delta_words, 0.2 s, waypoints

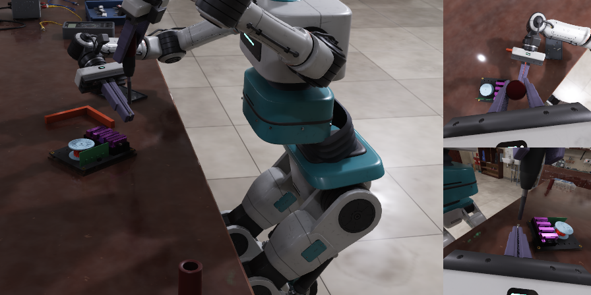R -211 701 1689, 55 45 -70, -79 0 -62, 2. L -214 540 1685, -37 90 21, 49 0 87, 37. Base. Camera 758, 2 42 91, 100 -4 0

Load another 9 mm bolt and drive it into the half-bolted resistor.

R right 0 close 2 L right 1 down 9 near 1 close 12
